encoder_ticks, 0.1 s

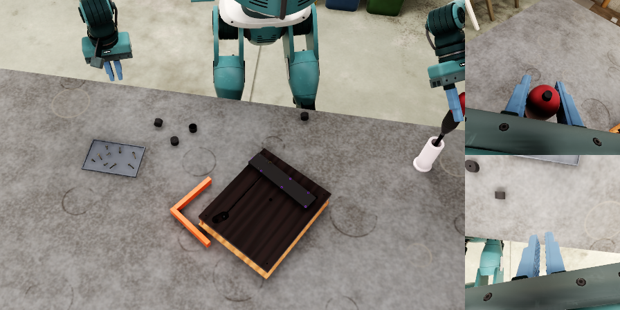R joints 54 102 -41 118 -77 98 14, 302 -453 914, 0 0 -100, 10 -100 0, 10. L joints 85 64 -66 111 -132 78 57, 574 340 1010, 80 18 -57, 22 -98 -1, 34. Torso joints 258. Base. Camera 1158 -234 1830, -54 5 -84, 9 100 0
2660,3213,1577,3391,1166,3160,2208,10,3020,2773,1297,3315,549,2940,2692,34,258,0,0,2048

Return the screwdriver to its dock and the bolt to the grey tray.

2660,3215,1576,3392,1167,3159,2208,10,2979,2786,1286,3331,517,2909,2717,10,259,0,0,2048
